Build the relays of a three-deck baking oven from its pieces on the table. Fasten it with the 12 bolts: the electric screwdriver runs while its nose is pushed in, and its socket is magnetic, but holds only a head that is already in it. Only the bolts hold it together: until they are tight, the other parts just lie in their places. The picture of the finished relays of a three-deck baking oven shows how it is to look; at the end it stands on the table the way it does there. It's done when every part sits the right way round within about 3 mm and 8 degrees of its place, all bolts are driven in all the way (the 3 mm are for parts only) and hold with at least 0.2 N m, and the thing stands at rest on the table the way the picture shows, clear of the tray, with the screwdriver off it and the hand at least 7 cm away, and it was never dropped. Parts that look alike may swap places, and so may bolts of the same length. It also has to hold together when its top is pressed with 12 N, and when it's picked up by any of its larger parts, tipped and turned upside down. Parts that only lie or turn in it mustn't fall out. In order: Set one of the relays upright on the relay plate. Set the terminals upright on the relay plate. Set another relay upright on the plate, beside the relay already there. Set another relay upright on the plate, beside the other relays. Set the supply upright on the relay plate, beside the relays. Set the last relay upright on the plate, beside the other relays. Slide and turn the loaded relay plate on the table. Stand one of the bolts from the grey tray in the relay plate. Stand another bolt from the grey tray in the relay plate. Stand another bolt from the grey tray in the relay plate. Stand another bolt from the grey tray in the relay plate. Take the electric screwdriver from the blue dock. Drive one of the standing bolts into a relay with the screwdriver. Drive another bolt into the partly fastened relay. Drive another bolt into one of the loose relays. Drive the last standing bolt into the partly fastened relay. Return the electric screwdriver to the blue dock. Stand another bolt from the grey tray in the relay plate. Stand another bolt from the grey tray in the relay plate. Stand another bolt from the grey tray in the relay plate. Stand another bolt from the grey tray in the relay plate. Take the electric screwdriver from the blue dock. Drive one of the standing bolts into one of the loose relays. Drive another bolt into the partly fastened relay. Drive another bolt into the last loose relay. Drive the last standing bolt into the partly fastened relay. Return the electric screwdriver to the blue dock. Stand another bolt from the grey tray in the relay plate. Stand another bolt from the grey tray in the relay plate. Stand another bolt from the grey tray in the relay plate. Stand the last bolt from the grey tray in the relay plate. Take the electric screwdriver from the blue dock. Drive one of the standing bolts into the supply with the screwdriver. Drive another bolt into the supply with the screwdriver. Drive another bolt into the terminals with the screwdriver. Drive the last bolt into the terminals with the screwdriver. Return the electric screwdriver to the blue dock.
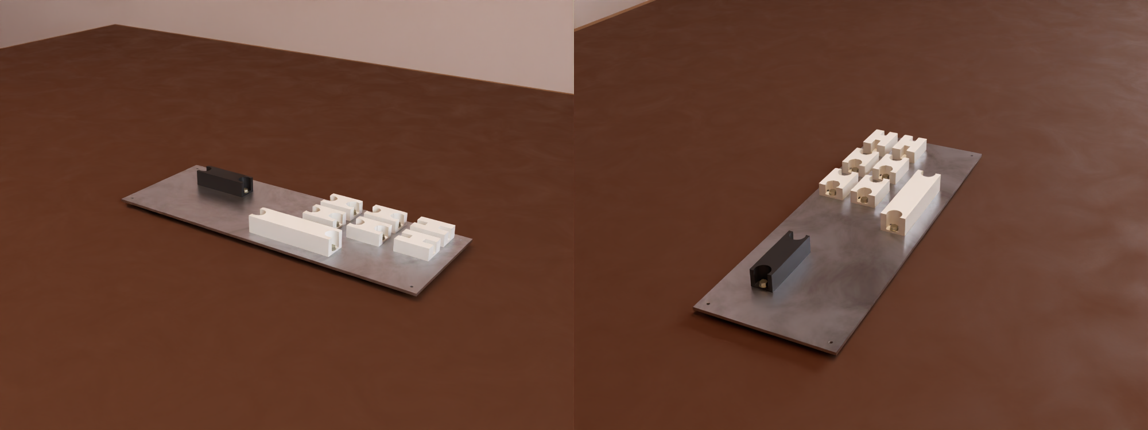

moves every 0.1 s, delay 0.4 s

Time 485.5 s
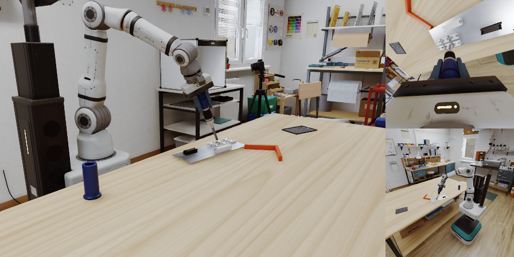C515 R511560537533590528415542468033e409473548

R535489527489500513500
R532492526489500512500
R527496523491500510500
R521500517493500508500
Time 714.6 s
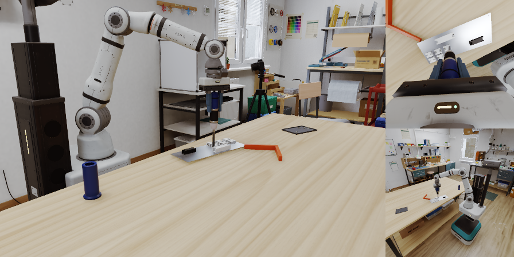C515 R518562535501600500408501462033e429478547

R500504500
hold
hold
hold
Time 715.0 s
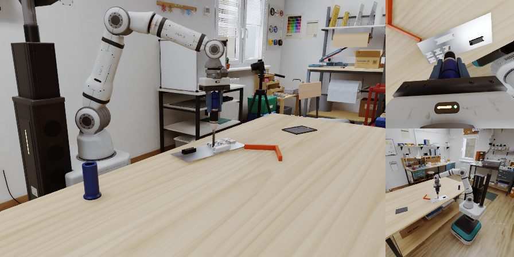C515 R518563535501600500408501462033e429478547

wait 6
R499502500
R499500500
R497500498501500499500
R495501496502500498500
R491501494503501496500
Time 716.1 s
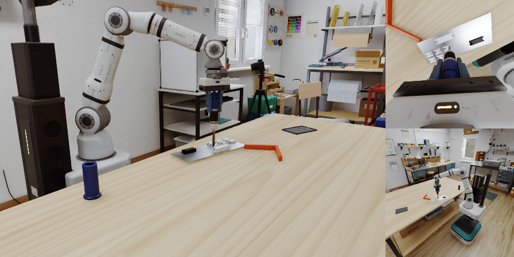C515 R518563535501600500408501462033e429478547

R489502492505501495500
R487503490506500493500
R486504489507500492500
R485504489507500492500
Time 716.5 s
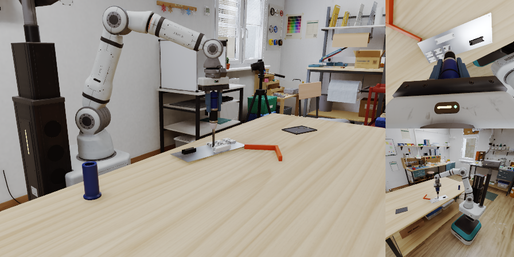C515 R518562535503600502408504462033e427478547

R486504489507500492500
R487505490506500492500
R488505491506500493500
R490505492505500494500
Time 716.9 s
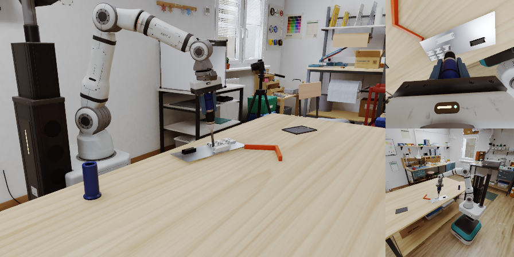C515 R513563531516598512409519463033e418475546

R492504494504500495500
R496501497502500497500
R499496499
R501490500
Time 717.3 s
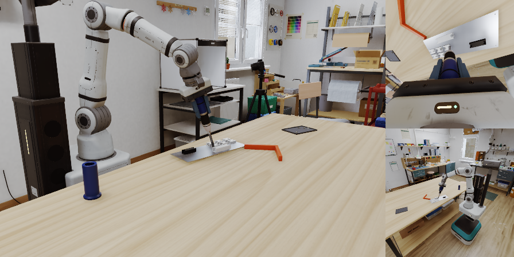C515 R507564527530592523413537467033e410474546

R501486501
R501489500
hold
R500499500
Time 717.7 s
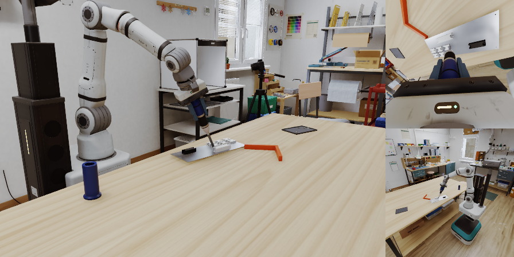C515 R505565525535590527415543468033e408473546

hold
hold
hold
hold
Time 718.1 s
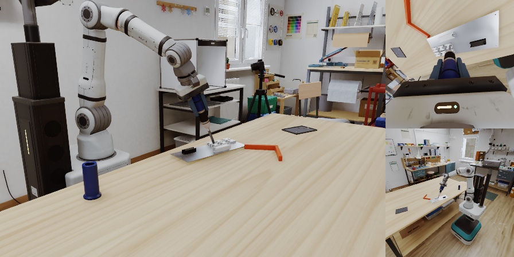C515 R506561525535590527415542468033e407473546

hold
R500497500
R500494500
R497489498
R494485494
R490483487499501501500
R485483479499502503500
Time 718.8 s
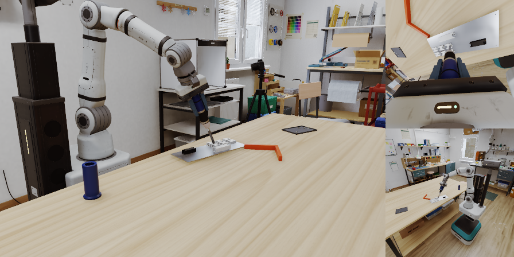C515 R506561525535590527415542468033e407473546

R479484473498502504500
R473485468498502504500
R470486465498503504500
R469488464498503505500
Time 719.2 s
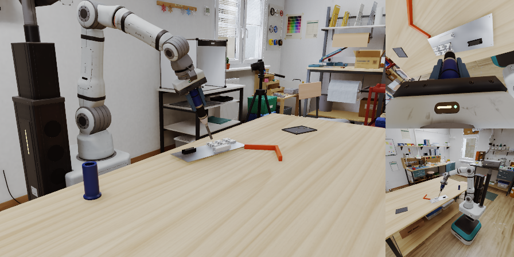C515 R503555522534590526414541469033e405473547

R471489466497503505500
R471490467497503505500
R470490467497503505500
R470489466497503505500
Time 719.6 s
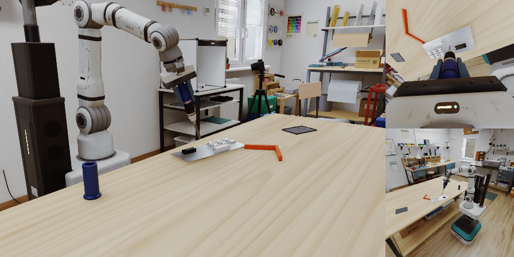C515 R491549508529593523411535471033e401472548

R469489466497503505500
R467489466497503504500
R468489465498503504500
R469489464497502505500
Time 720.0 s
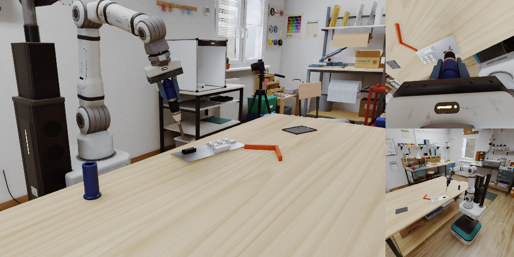C515 R479545494524596518408528473033e399472548

R471489463497502505500
R471489463497503505500
R469489464497503505500
R469490465497503504500
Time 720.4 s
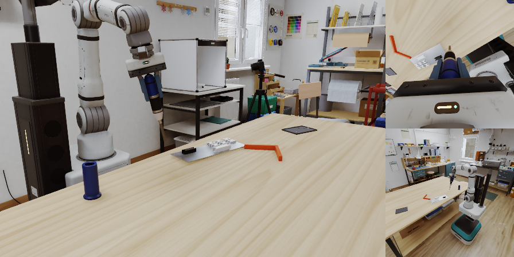C515 R466541480519597514405521477033e399472547

R469490465497503504500
R469491464497503505500
R469491464497503505500
R468489466496503504500
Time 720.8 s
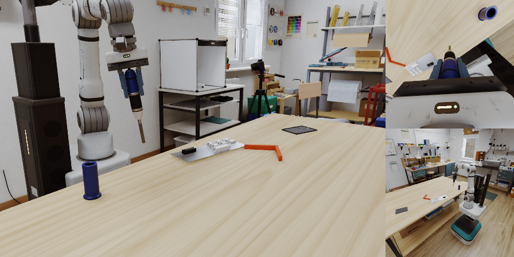C515 R453537465512599509403514479033e401473542

R469492469496503504500
R471497471497503504500
R477507475498502504500
R484517482498501502500
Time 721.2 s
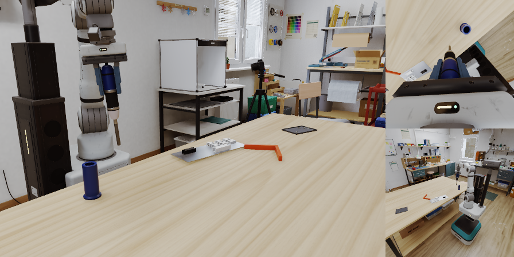C515 R440533451506600505402507483033e402474535

R492529490
R497538496499501501500
R500541499
R501539501
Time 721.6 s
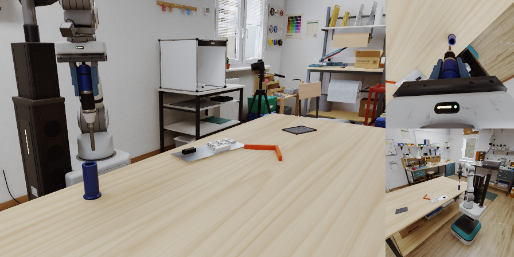C515 R429534439501600501401501487033e402475529

R500531501
R500522501
R500515501
R500513500
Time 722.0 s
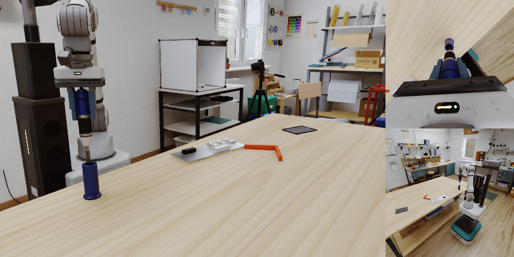C515 R427550438500600499401500488033e402476527

R499511499
R499508499
R499505500
R499502500501500501529
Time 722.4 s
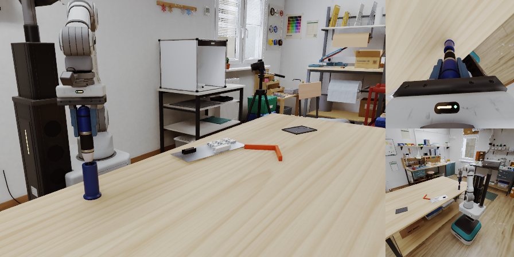C515 R427559438500600499401500488033e402476525

R499502500
hold
hold
hold
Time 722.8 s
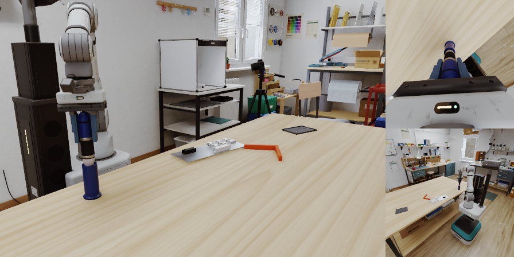C515 R428562437501600499401501488033e403477524

hold
hold
hold
hold
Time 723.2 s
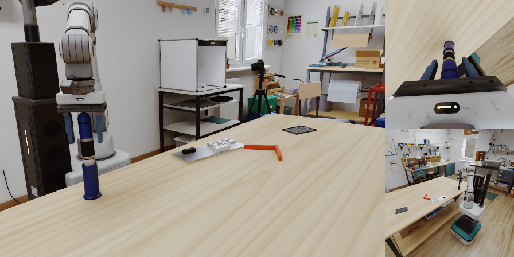C515 R427563437500600500401500488062e403477523

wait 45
R499497500
R499491499
R499483499
R501473501
R501464501
R501456500
R502456501
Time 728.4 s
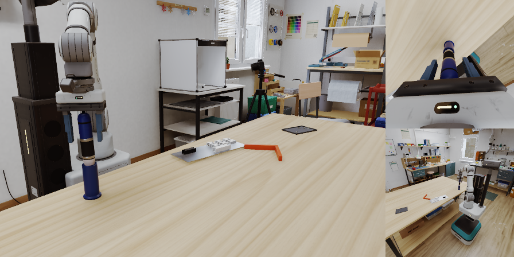C515 R427561437500600500401500488062e403477523

R507464506500499500500
R515477511
R523492516500498500500
R528505522500497500500
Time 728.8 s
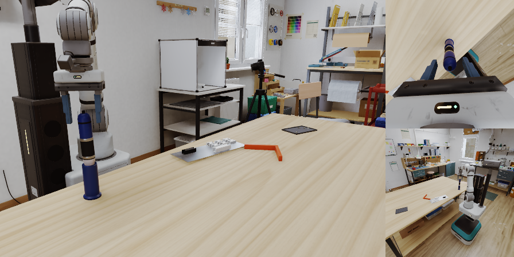C515 R427547437500600500401500488062e402476526

R533516527500497500500
R537522529500497500500
R538525529500497500500
R538525528501497500500
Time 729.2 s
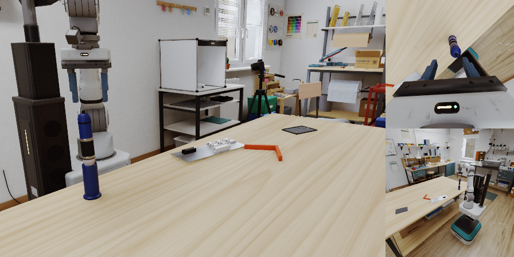C515 R433537441500600499401500486062e402475530

R537525527501497499500
R537525527500497499500
R536524528500497499500
R537523528500497500500
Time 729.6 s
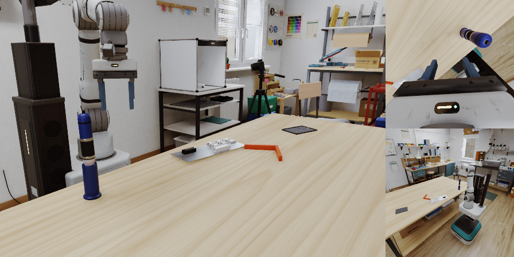C515 R448545453500600499402500482062e404474534

R538523528501497500500
R538522529501497499500
R537523531500497499500
R537524531500497499500
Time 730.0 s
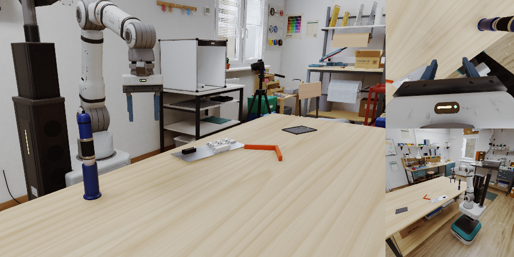C515 R463555464500600499403500477062e408474536

R539525531500496500500
R539525529501496500500
R539523528501497499500
R536521525500497499500
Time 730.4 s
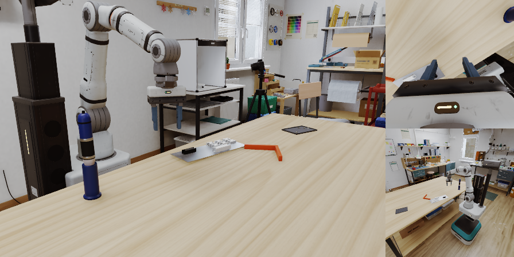C515 R479565476500600500404500473062e414476535

R533520521
R526518517500498499500
R518513512
R510507508
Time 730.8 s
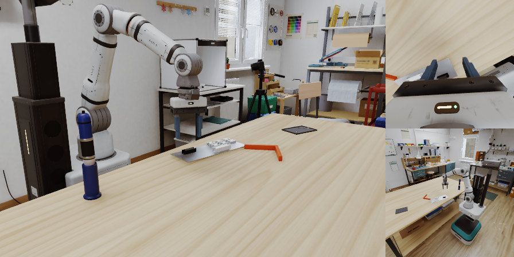C515 R496575489500600500405500468062e424478534

R505502504
hold
hold
hold
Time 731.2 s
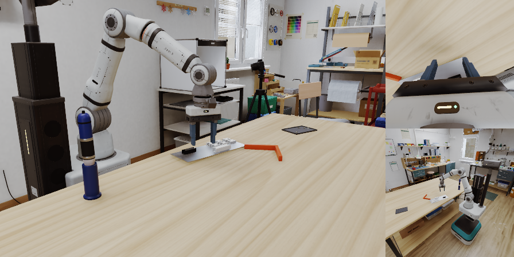C515 R507583496500600500406500466062e433482533

hold
hold
B505500500
B513500500
R501501501500499501500 B521500500
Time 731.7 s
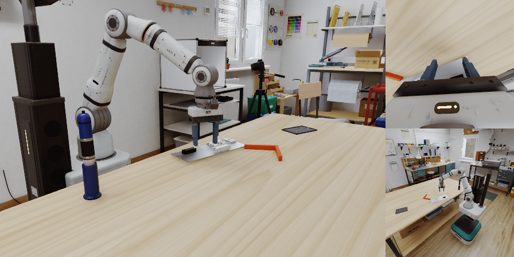C515 R508583497501600500406501466062e433482533

B528500500
R500500500500500500500 B536500500
B543500500
B549500500
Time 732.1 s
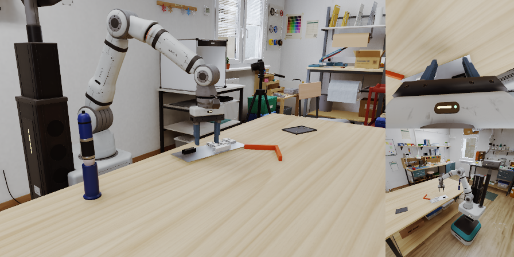C515 R510583500501600500406501465062e435482535

B553500500
B557500500
B559500500
B560500500
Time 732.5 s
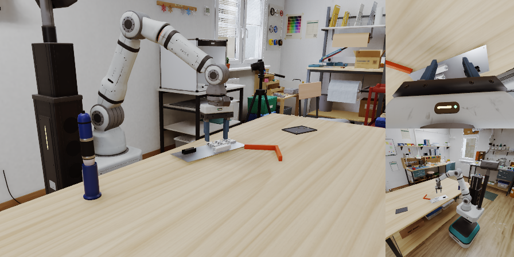C515 R520584512500600500406500465062e444482546

B559500500
B557500500
R500500500 B554500500
B549500500
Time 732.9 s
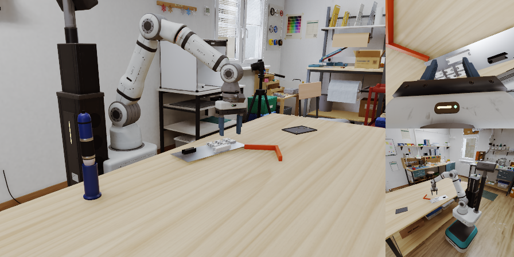C515 R536584530500600500406500465062e459482564

B543500500
B537500500
B530500500
B521500500
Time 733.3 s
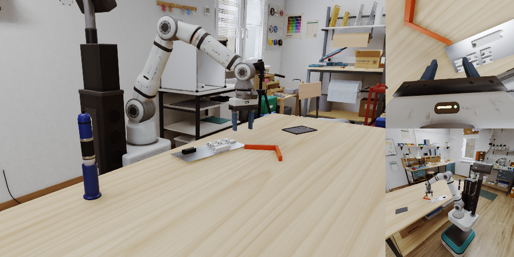C515 R550584548500600500406500465062e474482583

B512500500
hold
hold
hold
